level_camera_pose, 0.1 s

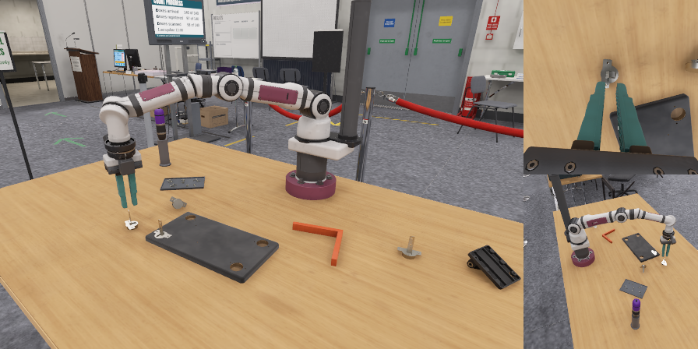R -352 392 774, -5 100 8, 81 0 59, 14. Camera 1232, 0 38 93, 100 0 0
R412598444495600508581500559014

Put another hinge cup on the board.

R410601444494599508582500558014
